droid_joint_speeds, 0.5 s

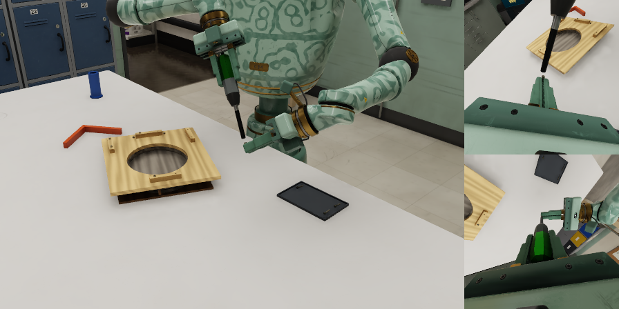R joints 73 21 -75 112 72 -87 105, 472 49 1052, 45 45 -77, -24 89 38, 30. L joints 42 32 -40 74 120 -74 97, 544 133 925, 16 -83 -53, -88 12 -45, 2. Torso joints 381. Base. Camera 1433 482 1402, -81 -36 -46, -40 91 0

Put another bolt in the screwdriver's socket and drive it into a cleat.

[-0.03, -0.02, -0.01, -0.04, -0.05, 0.03, -0.02, 0.86, 0.00, 0.00, 0.00, 0.00, 0.00, 0.00, 0.00, 1.00, 0.000, 0.000, 0.000, 0.000]
